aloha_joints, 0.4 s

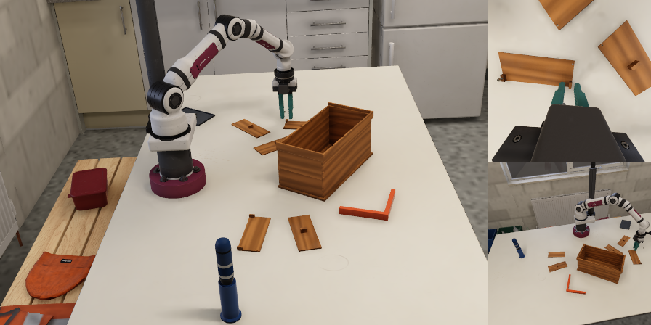R joints -50 59 68 -17 61 132, 335 393 31, 1 1 -100, -99 15 -1, 18. Camera 363 -1603 975, -8 87 -49, 100 5 -8
[-0.865, 1.029, 1.190, -0.292, 1.068, 2.303, 0.23]

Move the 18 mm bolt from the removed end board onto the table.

[-0.859, 1.033, 1.121, -0.407, 1.115, 2.044, 0.28]
